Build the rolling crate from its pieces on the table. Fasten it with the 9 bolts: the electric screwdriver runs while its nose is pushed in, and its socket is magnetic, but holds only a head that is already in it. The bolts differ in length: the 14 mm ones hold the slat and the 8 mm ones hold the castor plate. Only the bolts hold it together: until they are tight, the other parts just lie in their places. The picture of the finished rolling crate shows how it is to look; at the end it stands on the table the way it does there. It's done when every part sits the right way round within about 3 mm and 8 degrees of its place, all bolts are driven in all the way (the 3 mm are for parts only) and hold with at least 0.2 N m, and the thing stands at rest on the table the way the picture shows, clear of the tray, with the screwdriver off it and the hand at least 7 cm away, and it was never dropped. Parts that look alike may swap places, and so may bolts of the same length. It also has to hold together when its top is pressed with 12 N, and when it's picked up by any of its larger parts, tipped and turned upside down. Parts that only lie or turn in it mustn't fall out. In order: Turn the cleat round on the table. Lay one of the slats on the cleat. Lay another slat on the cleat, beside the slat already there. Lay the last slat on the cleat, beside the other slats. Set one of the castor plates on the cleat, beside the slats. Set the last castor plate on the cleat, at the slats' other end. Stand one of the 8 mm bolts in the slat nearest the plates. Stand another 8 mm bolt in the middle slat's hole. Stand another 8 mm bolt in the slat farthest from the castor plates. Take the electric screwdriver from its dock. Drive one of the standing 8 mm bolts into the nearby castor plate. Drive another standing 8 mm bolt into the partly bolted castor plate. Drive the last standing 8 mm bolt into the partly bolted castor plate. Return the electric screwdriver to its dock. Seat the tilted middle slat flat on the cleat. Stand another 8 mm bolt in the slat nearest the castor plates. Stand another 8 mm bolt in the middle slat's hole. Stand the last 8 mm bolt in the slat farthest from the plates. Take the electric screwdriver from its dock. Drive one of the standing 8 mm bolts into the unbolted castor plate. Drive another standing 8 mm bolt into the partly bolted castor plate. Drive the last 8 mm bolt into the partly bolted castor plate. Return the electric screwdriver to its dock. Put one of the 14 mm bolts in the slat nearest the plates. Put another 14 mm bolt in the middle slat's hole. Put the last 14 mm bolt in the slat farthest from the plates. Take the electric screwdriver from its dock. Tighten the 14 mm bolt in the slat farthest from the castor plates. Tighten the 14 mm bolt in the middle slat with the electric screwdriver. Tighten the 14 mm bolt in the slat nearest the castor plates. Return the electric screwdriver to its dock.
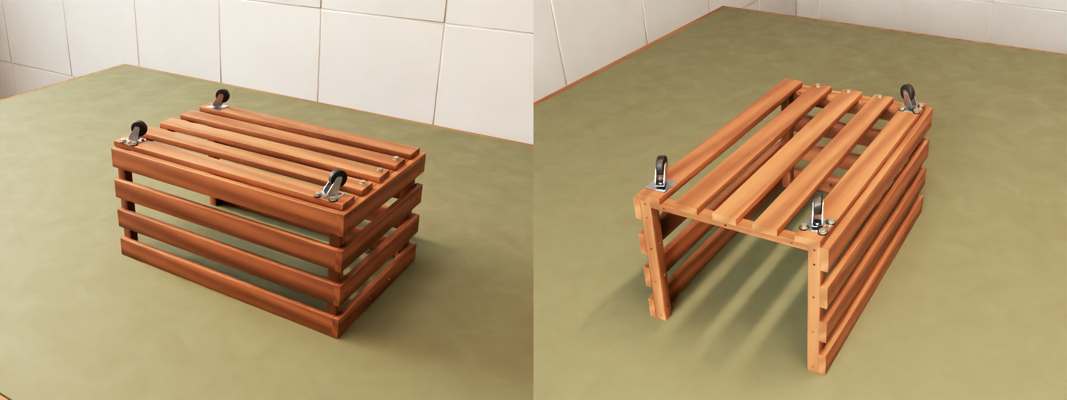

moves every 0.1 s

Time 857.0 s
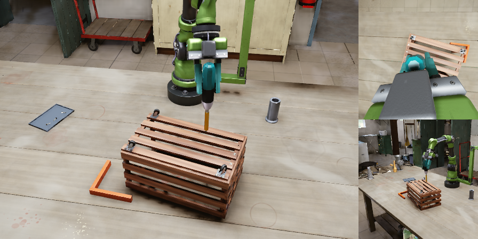C538 R511618430503587451400501495034e506572536

R446493502501511500500
R445496502501510501500
R445498501500510501500
R445500500500511500500
R446502500500511500500
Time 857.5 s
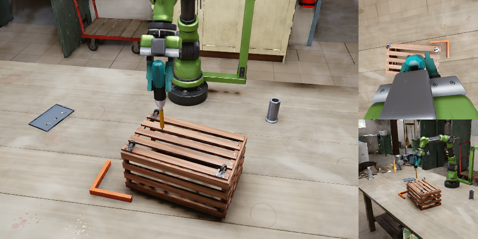C538 R481617431493588452401501516034e502572534

R447504500499511501500
R451508501499512501500
R457513502499512501500
R471518501499508501500
R488521499
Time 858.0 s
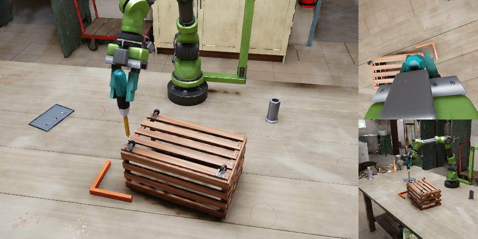C538 R459625431483587453406500533034e499574530

R498518499500501500500
R501511500
R501504500
hold
hold
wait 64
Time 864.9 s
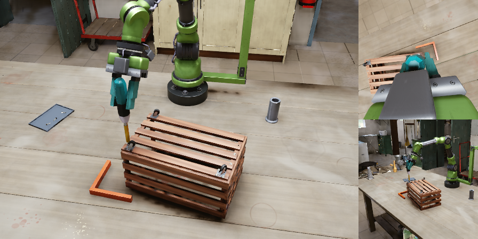C538 R459629430483587453406500534034e499574529

R499499498
R499500498
R500501499
R501502500
R501502501
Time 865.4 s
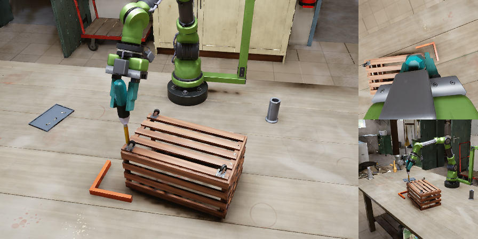C538 R459630430483587453406500534034e499574528

R500501501
R500501500
hold
R500500500
R500500501
